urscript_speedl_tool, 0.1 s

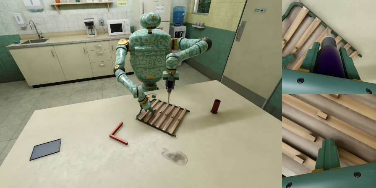R 65 658 749, 50 86 5, 10 0 -100, 0. L 197 525 869, 1 100 0, 99 -1 -11, 36. Base. Camera 692, -2 55 83, 100 3 0

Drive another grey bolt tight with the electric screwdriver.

speedl(in_tool([0.000, 0.000, 0.000, 0.00, 0.00, 0.00]), a=5) # right
rq_move(255) # right
speedl(in_tool([0.000, 0.000, 0.000, 0.00, 0.00, 0.00]), a=5) # left
rq_move(195) # left
set_base([0.000, 0.000, 0.00])
